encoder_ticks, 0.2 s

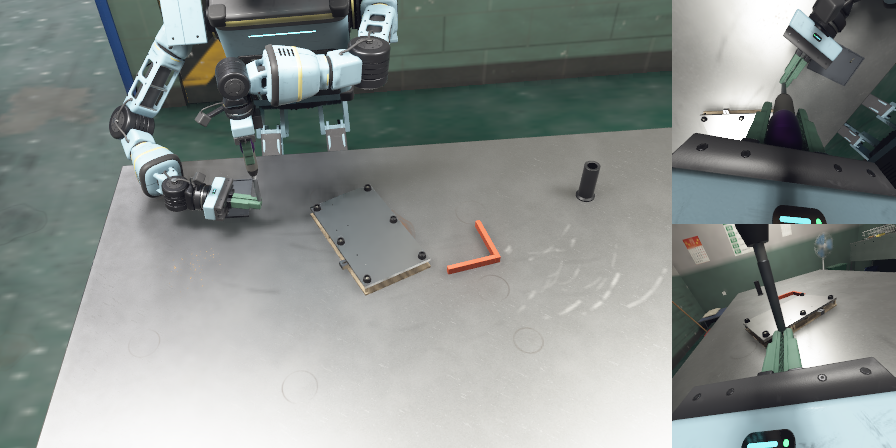R joints 46 40 -40 97 -51 45 -87, 477 -92 102, 18 98 -8, 98 -18 0, 3. L joints 122 -3 -83 75 -86 98 -2, 480 -85 263, 0 0 -100, -99 -17 0, 34. Torso joints 417. Base. Camera 1749 168 1287, -70 -4 -71, 2 100 -8
2572,2507,1597,3157,1464,2560,1055,3,3431,2018,1100,2905,1073,3162,2027,34,417,0,0,2048

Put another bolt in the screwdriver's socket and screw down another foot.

2571,2505,1599,3157,1467,2562,1052,5,3430,2019,1100,2906,1073,3161,2026,0,417,0,0,2048
